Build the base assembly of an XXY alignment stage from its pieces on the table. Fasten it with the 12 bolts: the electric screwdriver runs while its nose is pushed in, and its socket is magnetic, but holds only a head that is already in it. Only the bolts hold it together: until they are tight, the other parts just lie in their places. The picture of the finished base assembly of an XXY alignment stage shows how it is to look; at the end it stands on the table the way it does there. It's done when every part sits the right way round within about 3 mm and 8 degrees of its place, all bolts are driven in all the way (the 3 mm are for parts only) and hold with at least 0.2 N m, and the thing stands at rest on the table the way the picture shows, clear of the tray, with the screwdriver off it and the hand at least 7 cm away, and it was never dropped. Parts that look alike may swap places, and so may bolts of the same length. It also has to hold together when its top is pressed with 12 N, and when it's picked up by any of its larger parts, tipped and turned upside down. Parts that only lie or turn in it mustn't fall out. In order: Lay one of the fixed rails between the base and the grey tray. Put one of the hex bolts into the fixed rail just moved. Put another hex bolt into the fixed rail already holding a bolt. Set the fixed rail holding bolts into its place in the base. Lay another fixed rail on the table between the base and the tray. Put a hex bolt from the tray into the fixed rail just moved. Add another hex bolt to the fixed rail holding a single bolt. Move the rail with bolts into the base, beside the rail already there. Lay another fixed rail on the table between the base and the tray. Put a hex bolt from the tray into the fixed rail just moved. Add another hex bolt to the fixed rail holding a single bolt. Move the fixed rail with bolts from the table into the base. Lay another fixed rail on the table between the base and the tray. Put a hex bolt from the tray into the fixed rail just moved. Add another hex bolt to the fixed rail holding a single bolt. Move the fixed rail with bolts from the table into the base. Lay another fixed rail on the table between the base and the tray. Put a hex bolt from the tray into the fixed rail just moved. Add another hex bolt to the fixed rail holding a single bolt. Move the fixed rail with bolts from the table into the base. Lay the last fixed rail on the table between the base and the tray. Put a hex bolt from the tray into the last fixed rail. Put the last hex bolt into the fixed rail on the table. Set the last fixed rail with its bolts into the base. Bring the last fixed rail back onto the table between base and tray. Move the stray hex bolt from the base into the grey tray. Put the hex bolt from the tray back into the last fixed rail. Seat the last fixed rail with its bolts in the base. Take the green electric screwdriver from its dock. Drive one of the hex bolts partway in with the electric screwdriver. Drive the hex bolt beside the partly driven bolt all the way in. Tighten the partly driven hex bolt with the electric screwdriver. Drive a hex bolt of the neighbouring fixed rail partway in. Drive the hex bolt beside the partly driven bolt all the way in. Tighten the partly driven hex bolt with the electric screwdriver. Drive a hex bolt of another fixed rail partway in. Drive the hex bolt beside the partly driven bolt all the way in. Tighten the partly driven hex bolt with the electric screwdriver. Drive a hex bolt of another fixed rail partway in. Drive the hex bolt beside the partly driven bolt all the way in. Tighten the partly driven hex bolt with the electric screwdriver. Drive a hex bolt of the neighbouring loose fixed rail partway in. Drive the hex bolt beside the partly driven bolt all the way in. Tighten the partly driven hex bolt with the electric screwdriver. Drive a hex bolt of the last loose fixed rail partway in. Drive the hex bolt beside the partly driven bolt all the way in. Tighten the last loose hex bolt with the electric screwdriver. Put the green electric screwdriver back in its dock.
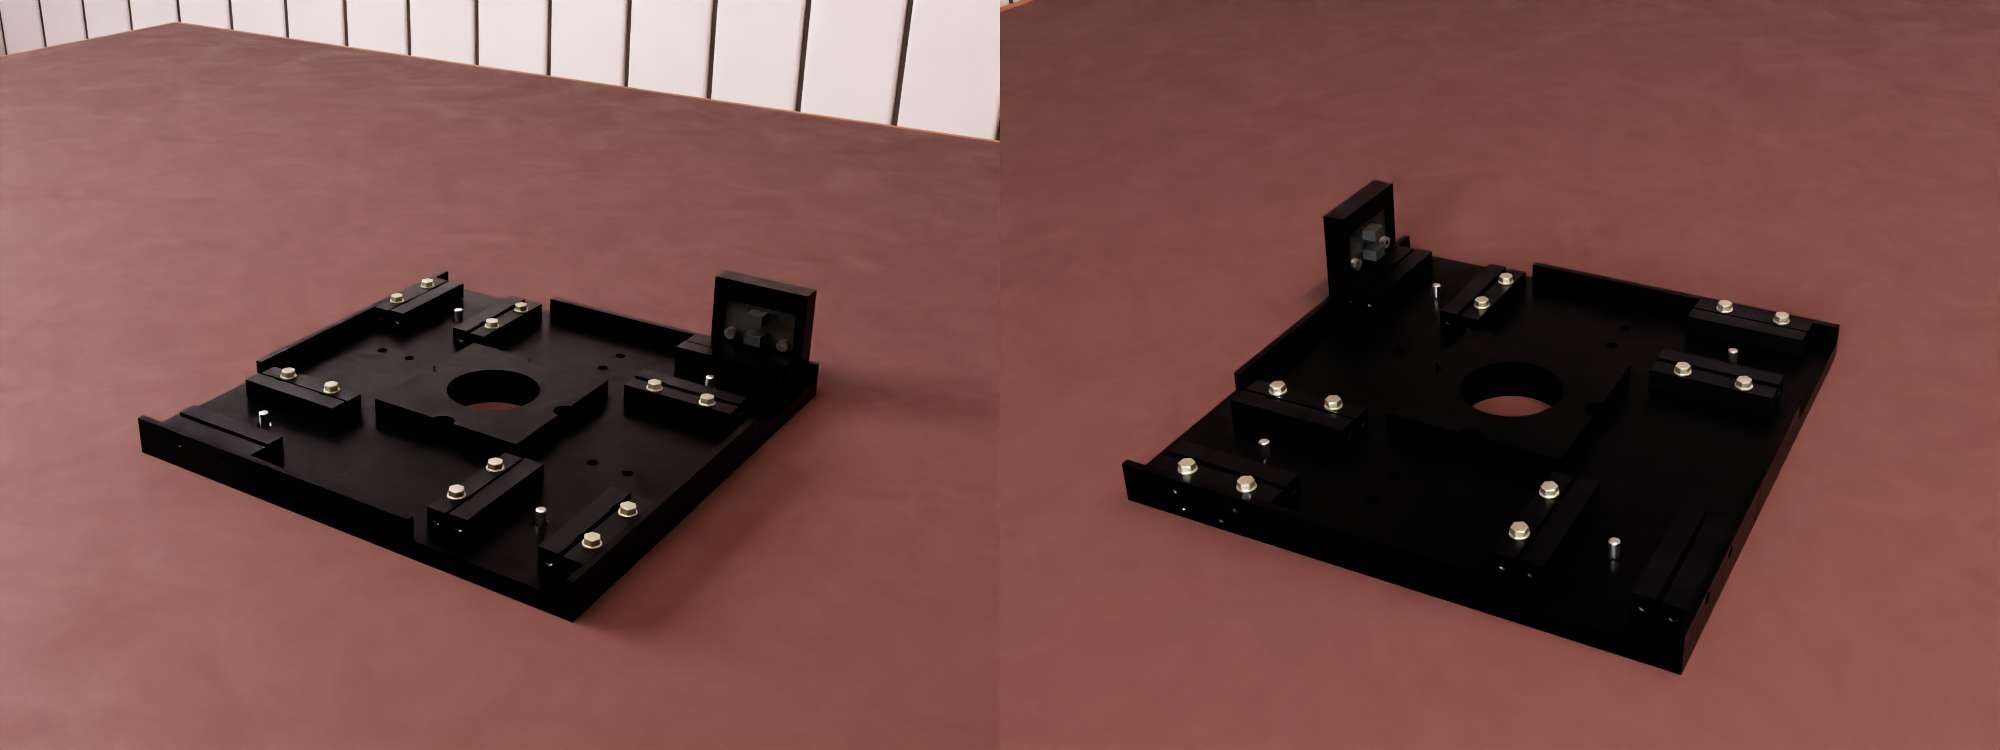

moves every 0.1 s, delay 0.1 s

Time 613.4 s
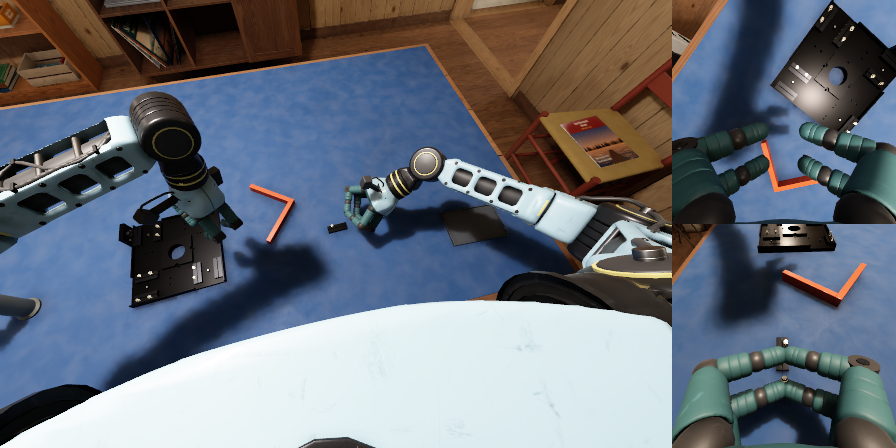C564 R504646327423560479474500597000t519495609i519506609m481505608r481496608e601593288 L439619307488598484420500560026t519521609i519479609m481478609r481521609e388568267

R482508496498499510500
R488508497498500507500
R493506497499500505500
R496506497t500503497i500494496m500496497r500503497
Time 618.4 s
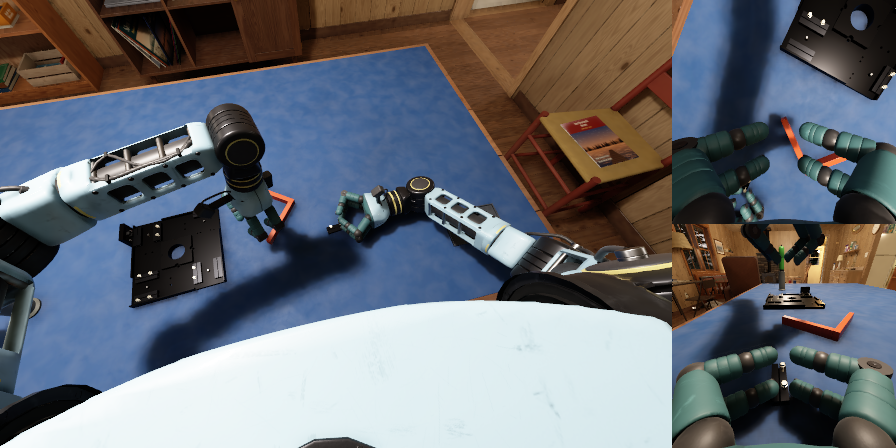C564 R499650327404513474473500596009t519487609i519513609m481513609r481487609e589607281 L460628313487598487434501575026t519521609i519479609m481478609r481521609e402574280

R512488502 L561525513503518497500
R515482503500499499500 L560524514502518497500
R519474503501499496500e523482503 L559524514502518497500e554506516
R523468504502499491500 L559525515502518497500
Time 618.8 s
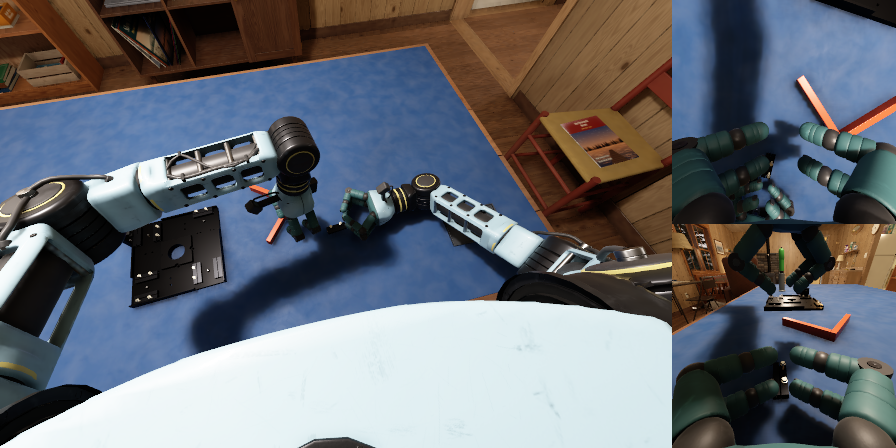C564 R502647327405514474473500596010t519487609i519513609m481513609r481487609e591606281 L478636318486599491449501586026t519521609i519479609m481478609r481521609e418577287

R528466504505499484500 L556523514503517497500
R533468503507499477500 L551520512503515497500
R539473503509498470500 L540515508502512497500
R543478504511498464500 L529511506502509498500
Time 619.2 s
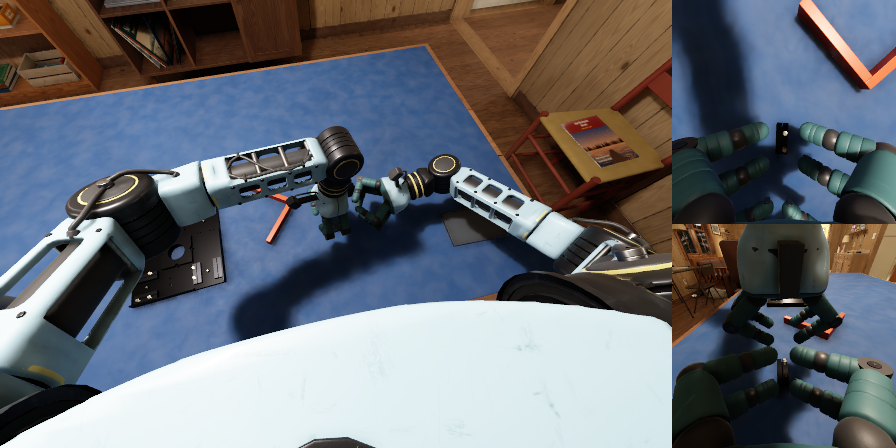C564 R510638329408528474473500596010t519487609i519513609m481513609r481487609e602596281 L496643323487599494465501594026t519521609i519479609m481478609r481521609e436579291

R546483504512498460500 L517507504
R548487505513498458500
R549489505513498458500 L503501500501501499500
R549491506513498458500
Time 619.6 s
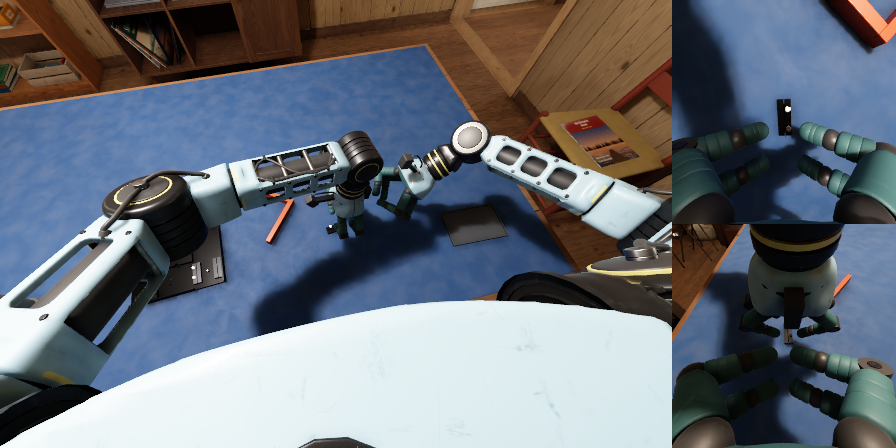C564 R524633330427565478471500596010t519487609i519513609m481513609r481487609e612580284 L503646325488599496473500596026t519521609i519479609m481478609r481521609e443580291

R550493507513499460500
R550494508512499465500
R547495508509499472500
R543496508506499480500
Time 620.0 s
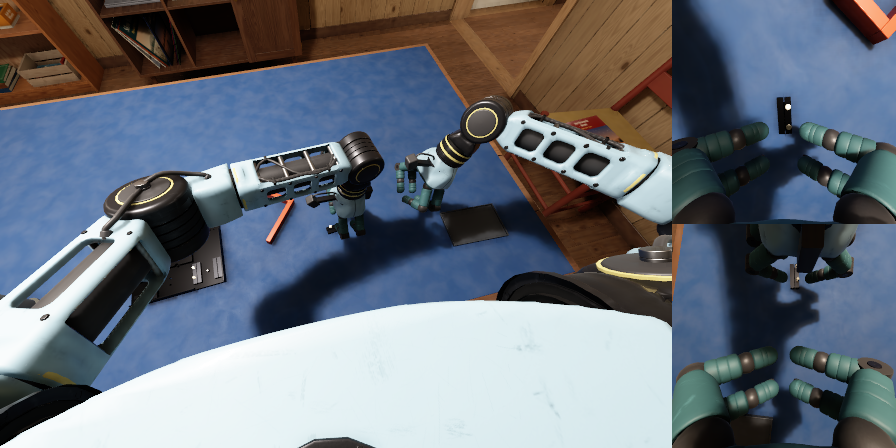C564 R541632333461591488469499595010t519487609i519513609m481513609r481487609e616571284 L503646325489599497473500596026t519521609i519479609m481478609r481521609e443580291

R535498506
R525498505502499493500
R515499503
hold
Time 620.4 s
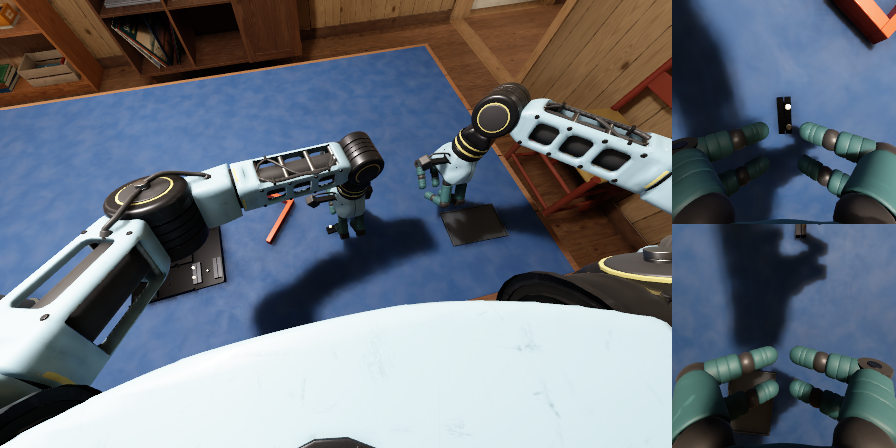C564 R554631336477597493468500595010t519487609i519513609m481513609r481487609e618566283 L503646325489599497473500596026t519521609i519479609m481478609r481521609e443580291

hold
R500499499500500500500
hold
hold
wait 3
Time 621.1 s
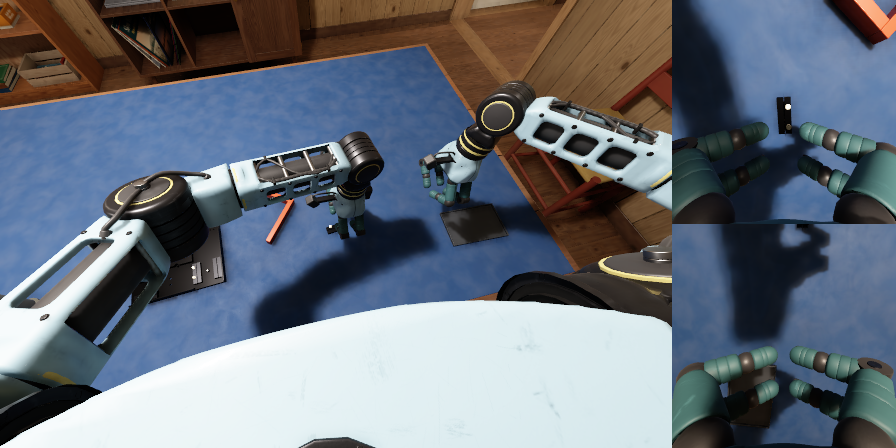C564 R555631336478597493468500595010t519487609i519513609m481513609r481487609e618566282 L503646325489599497473500596026t519521609i519479609m481478609r481521609e443580291

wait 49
L499500499
L496501498
L493504497500499500500
L486508495500497500500
L482513493500496500500
L479516493500496500500
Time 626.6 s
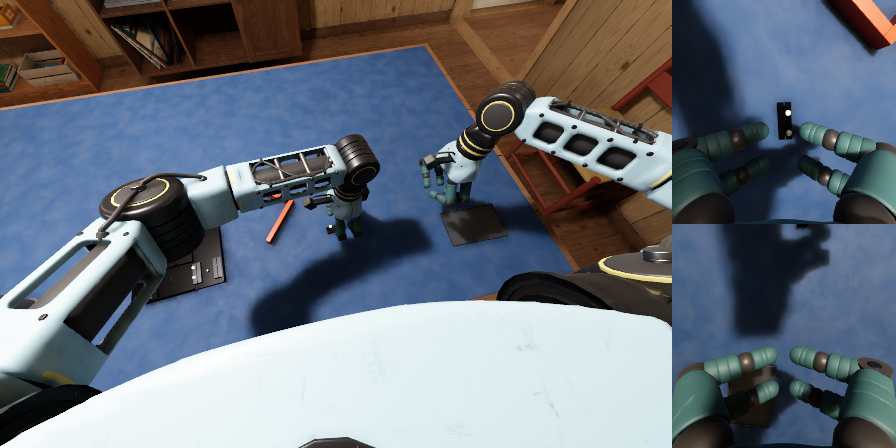C564 R555631336478597493468500595010t519487609i519513609m481513609r481487609e618566282 L501648324489599497472500596026t519521609i519479609m481478609r481521609e441580291

L481517493500497500500
L486516495500498500500
L491515497
L496513498500499500500
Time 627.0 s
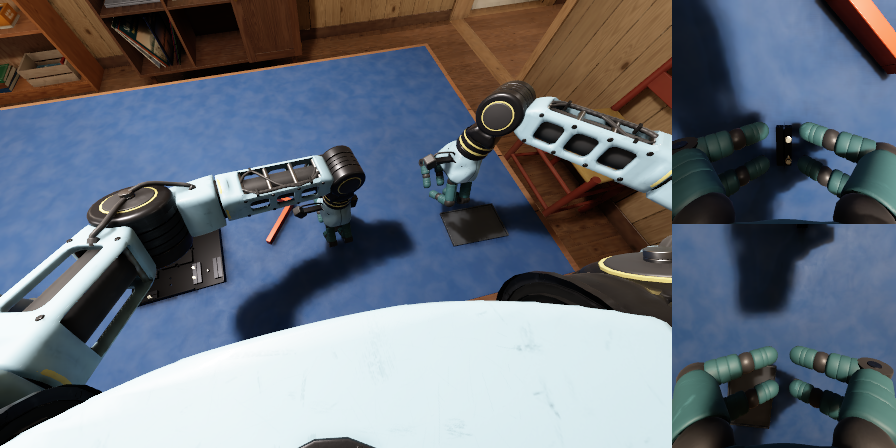C564 R555631336478597493468500595010t519487609i519513609m481513609r481487609e618566282 L496654322489599496468500595026t519521609i519479609m481478609r481521609e436583289

L498511499
L499507499
L499504499
L499502499
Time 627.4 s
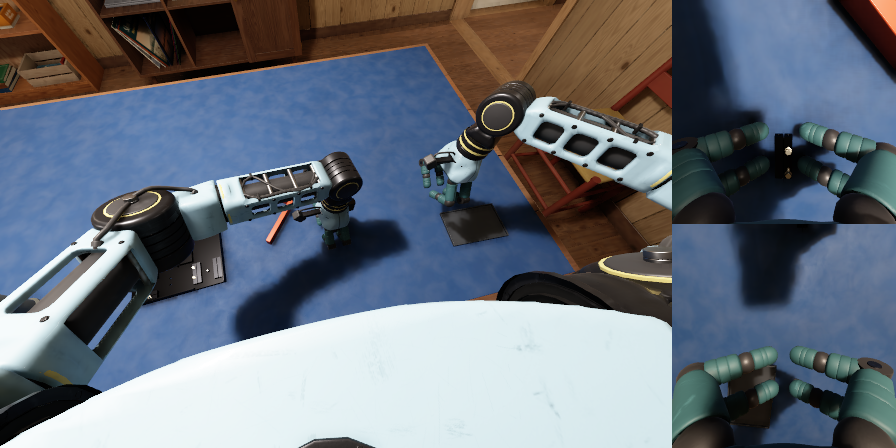C564 R555631336478597493468500595010t519487609i519513609m481513609r481487609e618566282 L495657322489599496468500595026t519521609i519479609m481478609r481521609e436585288

hold
hold
Lt500497500i500502500m500502500r500498500
Lt500495500i500505500m500505500r500495500
Lt500495500i500505500
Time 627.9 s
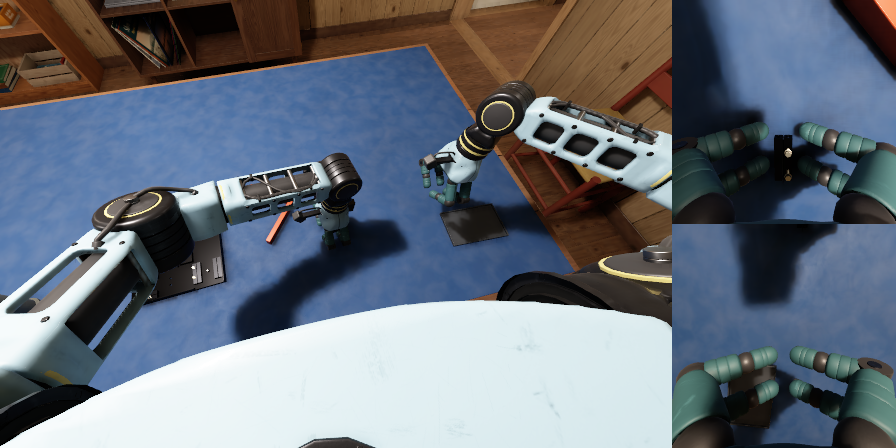C564 R555631336478597493468500595010t519487609i519513609m481513609r481487609e618566282 L495657322489599496468500595023t519519609i519480609m481479609r481520609e437585288

Lt500495500i500505500m500505500r500495500
Lt500495500i500505500m500505500r500495500
Lt500495500i500505500m500505500r500495500
Lt500495500i500505500m500505500r500495500
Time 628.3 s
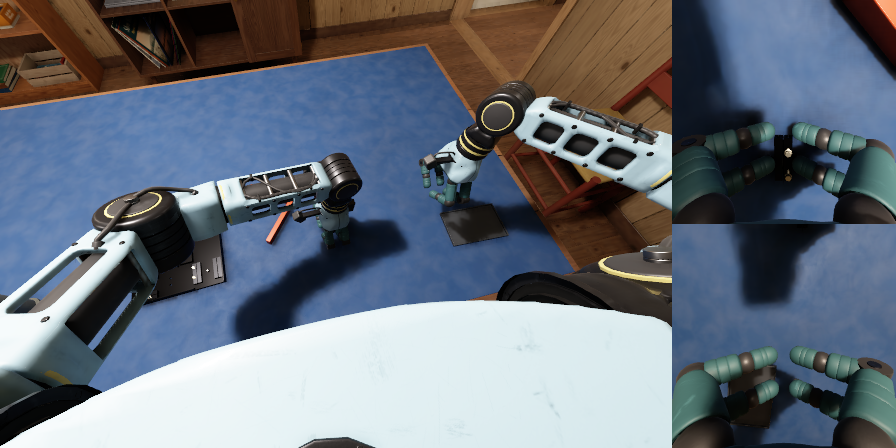C564 R555631336478597493468500595010t519487609i519513609m481513609r481487609e618566282 L495657322489599496468500595011t519513609i519486609m481485609r481515609e437585288

Lt500495500i500505500m500500501r500495500
Lt500495500i500505500m500499500r500501500
Lt500495500i500505500r500501500
Li500505500
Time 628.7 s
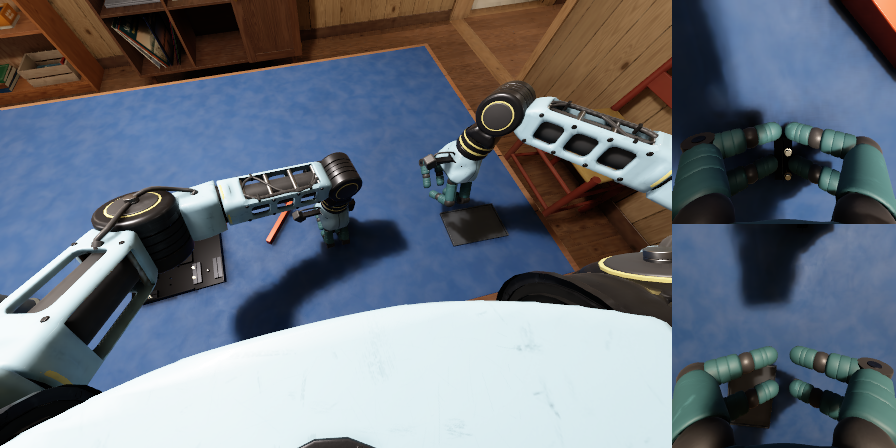C564 R555631336478597493468500595010t519487609i519513609m481513609r481487609e618566282 L495657322489599496468500595000t519507609i519491609m481486609r481512609e436585288

Lt500499498i500502498m500503498r500496498
Lt500499497i500503496m500505497r500494497
Lt500498497i500504496m500506498r500493497
Lr500495498
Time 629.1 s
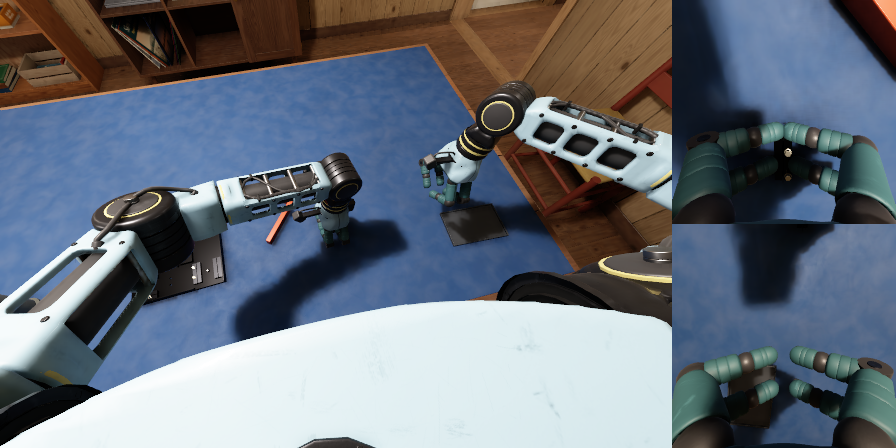C564 R555631336478597493468500595010t519487609i519513609m481513609r481487609e618566282 L495657322489599496468500595000t519506608i519493608m481487608r481511608e436585288

Lt500497499m500505498r500494498
Lt500497498i500504497m500506497r500494497
Lt500496498i500505497r500493496
Lm500507496r500492496
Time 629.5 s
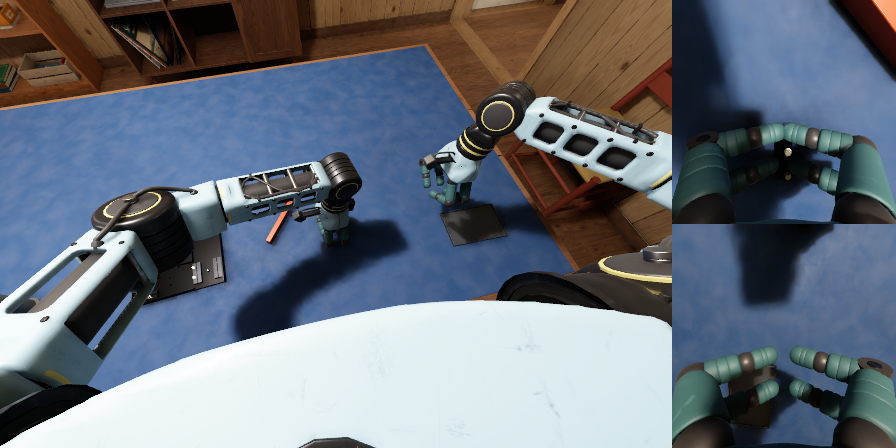C564 R555631336478597493468500595010t519487609i519513609m481513609r481487609e618566282 L495657322489599496468500595000t519505608i519493608m481487609r481511609e436585288

Li500506496m500508495r500492495
Lt500496497i500507495r500491494
Lm500509495
Lt500495496i500508494m500510494r500490493
